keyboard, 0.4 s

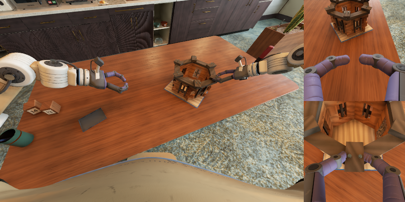R 381 416 456, -54 71 45, 64 0 77, 22, tips 0 -20 145, 0 19 145. L -112 326 328, 79 50 36, 41 0 -91, 15, tips 0 16 130, 0 -15 130. Base. Head 0 55. Camera 595, 0 82 57, 100 0 0

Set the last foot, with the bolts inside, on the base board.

R> z19 thumb 0 -13 1 index 0 13 1
